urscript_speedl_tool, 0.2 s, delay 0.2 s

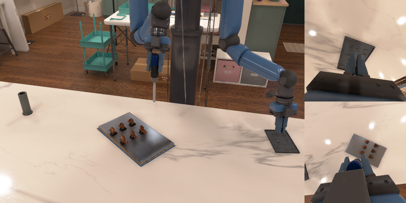R 9 440 971, -12 87 -48, -97 0 23, 36. L 549 709 934, 3 98 -20, 99 -1 12, 9. Camera 747, 0 52 85, 100 0 0

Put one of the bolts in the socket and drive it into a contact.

speedl(in_tool([0.000, 0.000, 0.000, 0.00, 0.00, 0.00]), a=5) # right
rq_move(254) # right
speedl(in_tool([0.008, 0.008, 0.024, 0.00, 0.00, 0.00]), a=5) # left
rq_move(229) # left
